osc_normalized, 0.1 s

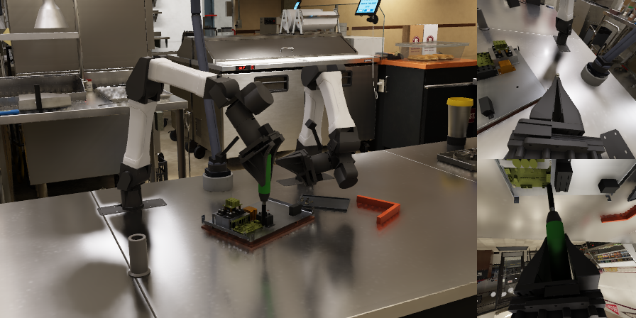R 414 -34 907, 48 37 -79, -60 80 0, 30. L 223 110 891, -29 -92 -25, -96 29 2, 1. Camera 1538 -589 1307, -89 38 -26, 40 92 -2

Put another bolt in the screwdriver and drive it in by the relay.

[0.000, 0.000, 0.000, -0.003, 0.003, 0.000, 0.46, 0.000, 0.000, 0.000, 0.000, 0.000, 0.000, 1.00]
